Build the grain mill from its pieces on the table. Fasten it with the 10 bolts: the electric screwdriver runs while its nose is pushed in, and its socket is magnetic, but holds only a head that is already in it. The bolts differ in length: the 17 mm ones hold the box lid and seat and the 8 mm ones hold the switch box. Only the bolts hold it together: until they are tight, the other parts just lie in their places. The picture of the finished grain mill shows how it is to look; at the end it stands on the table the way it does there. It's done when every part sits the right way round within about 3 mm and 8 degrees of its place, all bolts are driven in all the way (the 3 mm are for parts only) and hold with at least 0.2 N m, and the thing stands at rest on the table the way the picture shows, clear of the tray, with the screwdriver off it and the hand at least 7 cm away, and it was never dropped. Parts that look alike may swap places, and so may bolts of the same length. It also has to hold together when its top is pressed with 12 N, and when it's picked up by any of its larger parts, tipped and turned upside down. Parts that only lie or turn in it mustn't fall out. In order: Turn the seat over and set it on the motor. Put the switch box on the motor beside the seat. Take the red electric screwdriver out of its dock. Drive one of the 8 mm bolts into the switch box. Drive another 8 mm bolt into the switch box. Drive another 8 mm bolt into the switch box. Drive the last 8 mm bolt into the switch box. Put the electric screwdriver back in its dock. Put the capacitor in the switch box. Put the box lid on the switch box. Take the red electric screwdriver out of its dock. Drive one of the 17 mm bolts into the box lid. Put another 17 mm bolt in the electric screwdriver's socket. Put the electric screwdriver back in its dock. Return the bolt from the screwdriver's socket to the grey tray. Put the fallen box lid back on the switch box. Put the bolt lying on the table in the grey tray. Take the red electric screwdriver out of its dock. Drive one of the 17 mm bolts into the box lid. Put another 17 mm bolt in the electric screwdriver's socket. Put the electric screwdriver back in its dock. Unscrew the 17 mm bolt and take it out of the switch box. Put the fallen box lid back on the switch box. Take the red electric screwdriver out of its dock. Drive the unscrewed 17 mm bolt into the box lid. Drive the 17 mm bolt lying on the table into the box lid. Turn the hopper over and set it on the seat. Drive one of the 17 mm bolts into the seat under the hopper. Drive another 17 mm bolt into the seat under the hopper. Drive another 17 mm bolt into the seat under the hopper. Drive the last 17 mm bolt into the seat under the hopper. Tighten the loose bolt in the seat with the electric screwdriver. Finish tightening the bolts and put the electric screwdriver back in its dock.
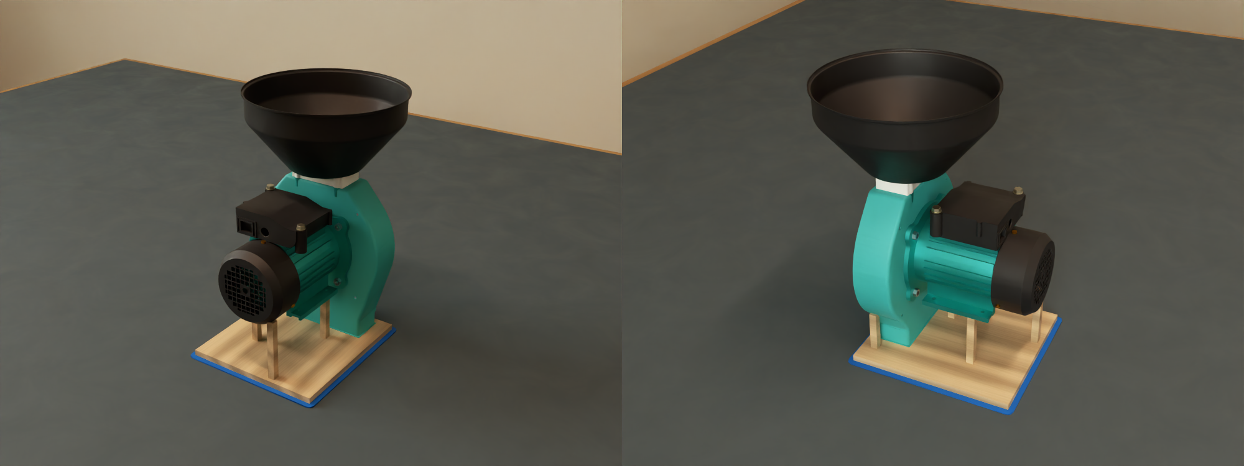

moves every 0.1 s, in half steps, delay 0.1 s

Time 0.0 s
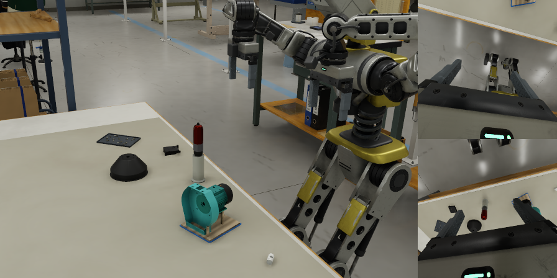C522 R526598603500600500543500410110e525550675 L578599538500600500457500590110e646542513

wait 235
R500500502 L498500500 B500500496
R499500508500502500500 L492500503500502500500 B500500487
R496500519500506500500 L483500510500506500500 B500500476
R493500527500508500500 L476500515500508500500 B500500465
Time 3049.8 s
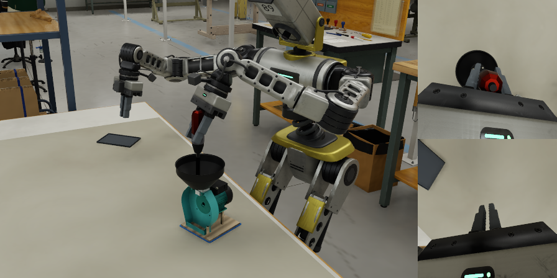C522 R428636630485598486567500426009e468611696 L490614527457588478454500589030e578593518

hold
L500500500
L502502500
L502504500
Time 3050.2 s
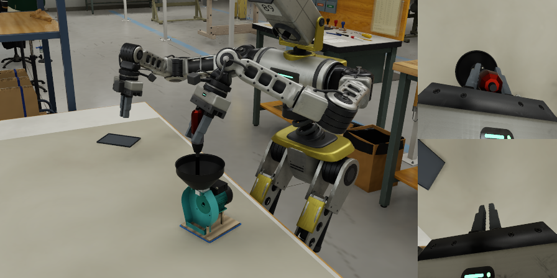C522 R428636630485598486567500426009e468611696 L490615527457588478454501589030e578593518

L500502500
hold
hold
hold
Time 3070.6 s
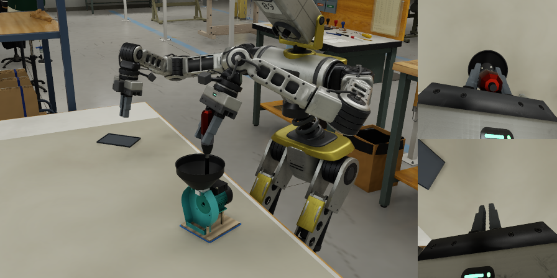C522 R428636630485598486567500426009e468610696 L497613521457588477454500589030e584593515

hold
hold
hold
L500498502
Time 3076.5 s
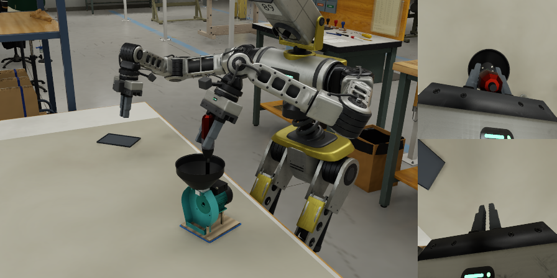C522 R428636630485598486567500426009e468611696 L497615521457587477454501589030e585594515

hold
hold
hold
hold
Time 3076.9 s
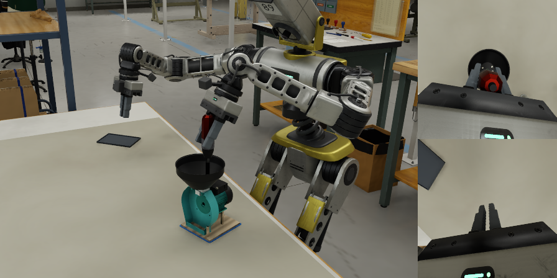C522 R428636630485598486567500426009e468611696 L497615521457587477454501589030e585594515

hold
hold
hold
hold
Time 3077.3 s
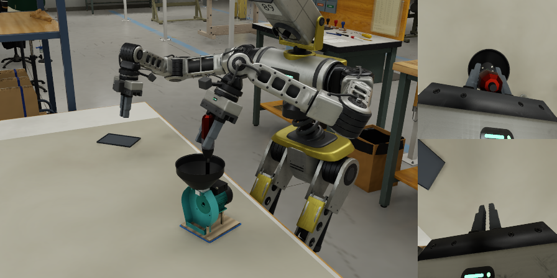C522 R428636630485598486567500426009e468611696 L497615521457587477454501589030e585594515

hold
hold
hold
hold
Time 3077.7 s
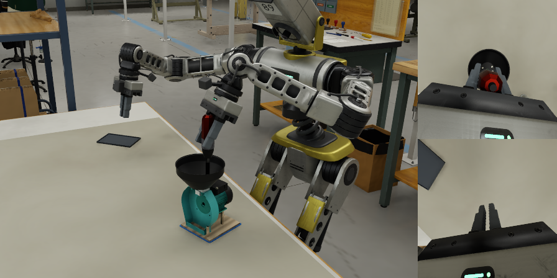C522 R428636630485598486567500426009e468611696 L497615521457587477454501589030e585594515

hold
hold
hold
hold
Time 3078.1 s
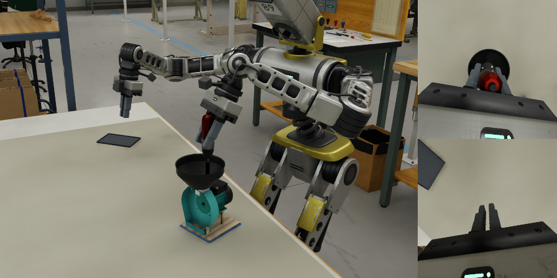C522 R428636630485598486567500426009e468611696 L497615521457587477454501589030e585594515

hold
hold
hold
L500502500
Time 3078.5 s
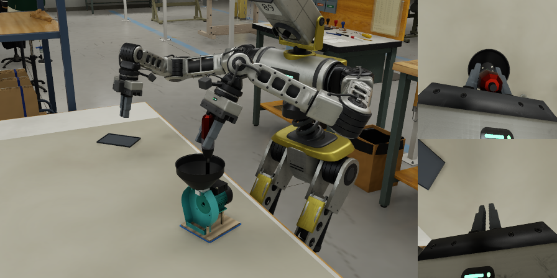C522 R428636630485598486567500426009e468611696 L497615521457587477454501589030e585594515

L500504500
L500508500
L500512500
L500514500
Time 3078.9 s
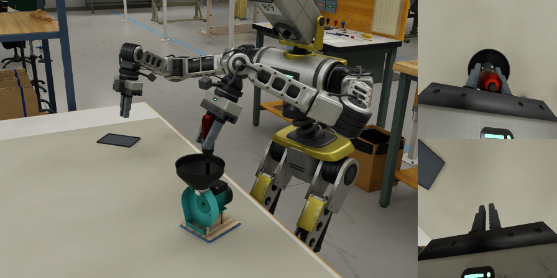C522 R428636630485598486567500426009e468611696 L497616521457587477454501589030e585594515

L500514500
hold
hold
hold
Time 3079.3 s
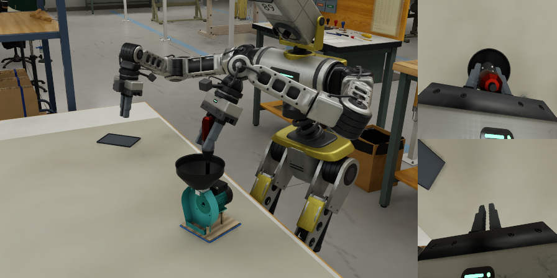C522 R428636630485598486567500426009e468611696 L497616521457587477454501589030e585595515

hold
hold
hold
hold
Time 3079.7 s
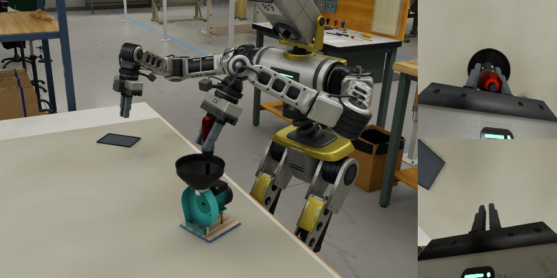C522 R428636630485598486567500426009e468611696 L497616521457587477454501589030e585595515

hold
hold
hold
hold
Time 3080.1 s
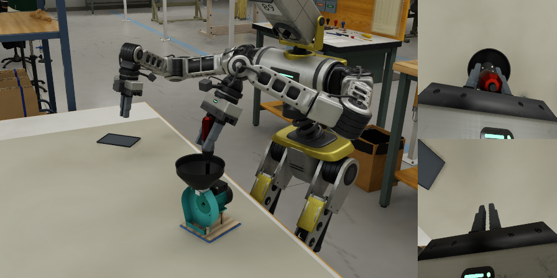C522 R428636630485598486567500426009e468611696 L497617521457587477454501589030e585595515

hold
hold
hold
hold
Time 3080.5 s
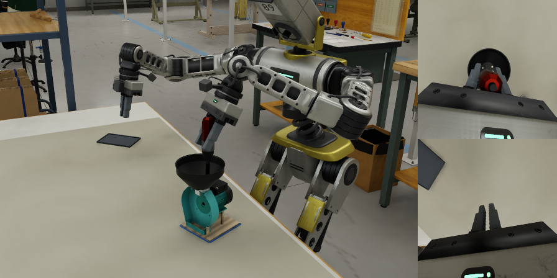C522 R428636630485598486567500426009e468611696 L497617521457587477454500589030e585595515

hold
hold
hold
hold
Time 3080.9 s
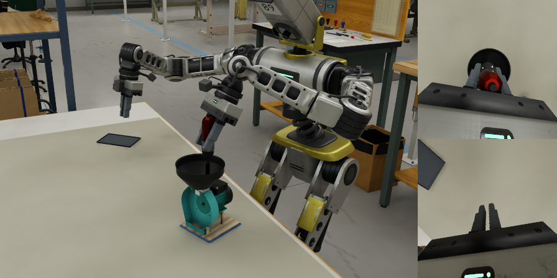C522 R428636630485598486567500426009e468611696 L497617521457587477454501589030e585595515

hold
hold
hold
hold
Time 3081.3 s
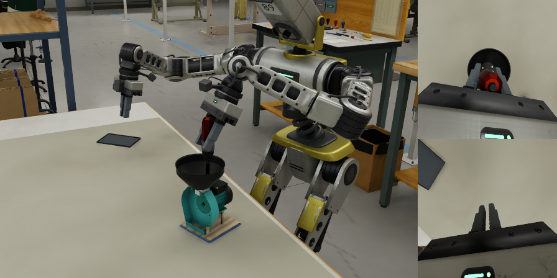C522 R428636630485598486567500426009e468611696 L497617521457587477454501589030e585595515

hold
hold
hold
hold
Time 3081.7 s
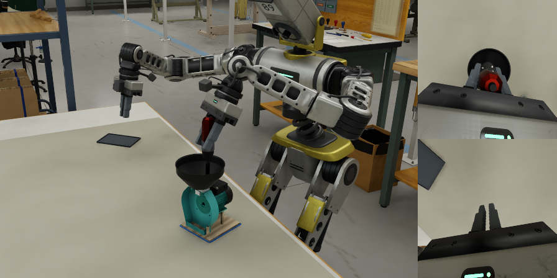C522 R428636630485598486567500426009e468611696 L497617521457587477454501589030e585595515

hold
hold
hold
hold
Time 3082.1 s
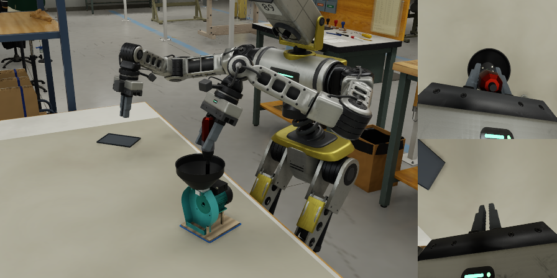C522 R428636630485598486567500426009e468611696 L497617521457587477454501589030e585595515

hold
hold
hold
hold
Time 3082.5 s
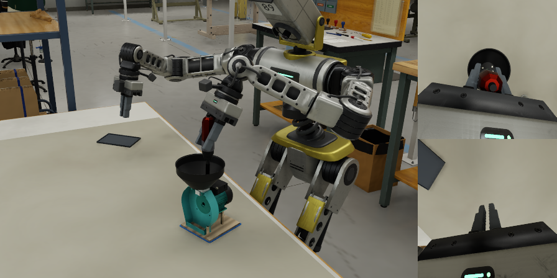C522 R428636630485598486567500426009e468611696 L497617521457587477454501589030e585595515

hold
hold
hold
hold
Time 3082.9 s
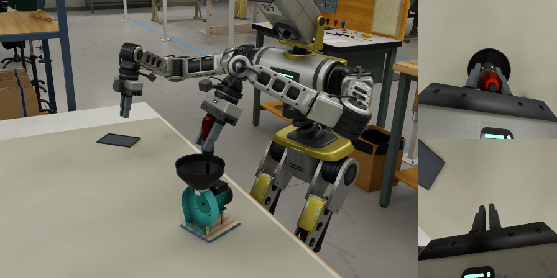C522 R428636630485598486567500426009e468611696 L497617521457587477454501589030e585595515

hold
hold
hold
hold
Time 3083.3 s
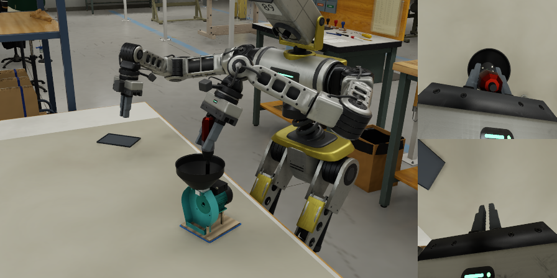C522 R428636630485598486567500426009e468611696 L497617521457587477454501589030e585595515

hold
hold
hold
hold
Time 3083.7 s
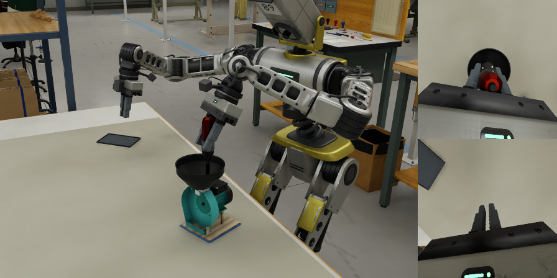C522 R428636630485598486567500426009e468611696 L497617521457587477454501589030e585595515

hold
L500510500
hold
L500510500
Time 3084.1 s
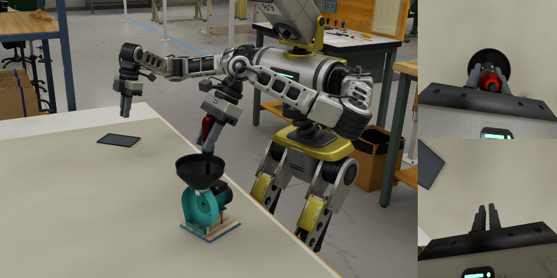C522 R428636630485598486567500426009e468611696 L497617521457587477454501589030e585595515

hold
hold
hold
hold
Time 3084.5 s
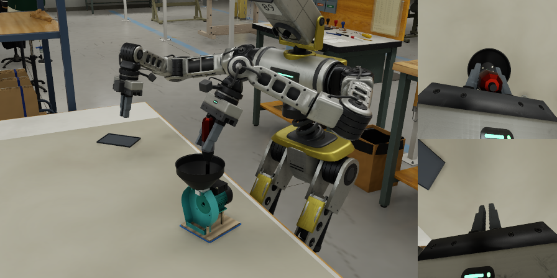C522 R428636630485598486567500426009e468611696 L497617521457587477453500588030e585595515

hold
hold
hold
hold
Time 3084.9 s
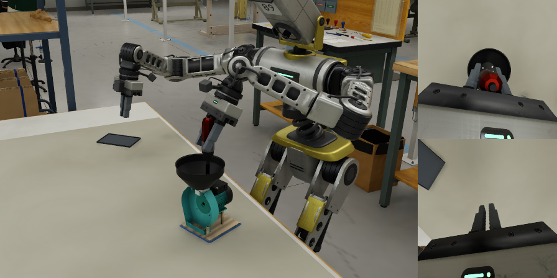C522 R428636630485598486567500426009e468611696 L497617521457587477454501589030e585595515

hold
hold
hold
hold
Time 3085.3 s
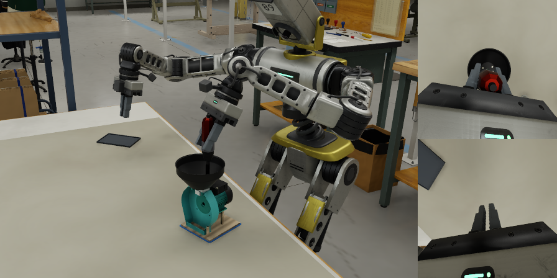C522 R428636630485598486567500426009e468611696 L497617521457587477454501589030e585595515

hold
hold
hold
hold
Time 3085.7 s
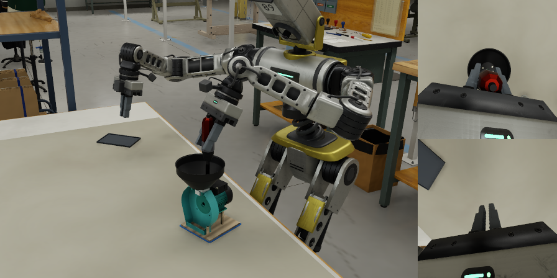C522 R428636630485598486567500426009e468611696 L497617521457587477454501589030e585595515

hold
hold
hold
hold
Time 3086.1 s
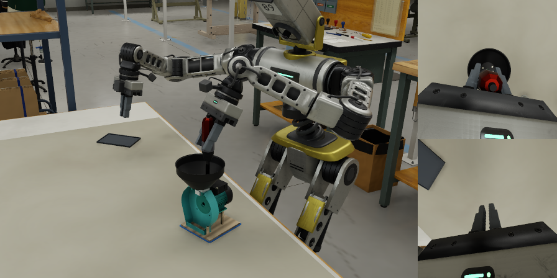C522 R428636630485598486567500426009e468611696 L497617521457587477454501589030e585595515

hold
hold
hold
hold
